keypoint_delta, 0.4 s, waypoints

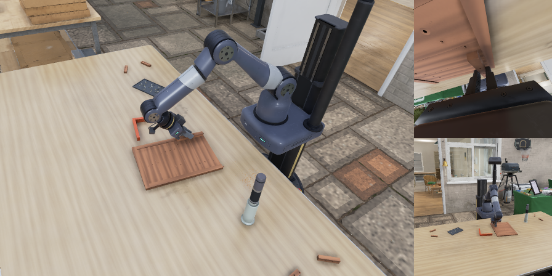R -5 839 923, 65 71 28, -39 0 92, 14. Base. Camera 1641, 6 68 73, 100 -8 0

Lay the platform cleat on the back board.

R506514488495500513505500487
